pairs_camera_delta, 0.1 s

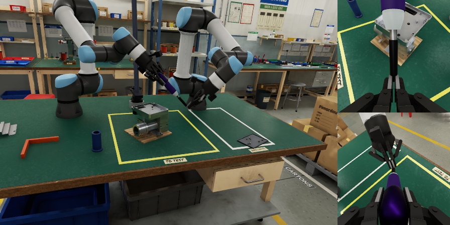R -30 -158 1085, 68 71 18, -35 54 -76, 34. L 110 -38 1114, -68 65 33, 11 -35 93, 3. Camera 544, 7 -93 -36

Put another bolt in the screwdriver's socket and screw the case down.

R: position x=+1 y=+0 z=+1 rotation rx=+0.2 ry=-0.1 rz=-0.1 grip=-10 | L: position x=-1 y=-1 z=-1 rotation rx=-0.1 ry=-0.1 rz=+0.2 grip=-3
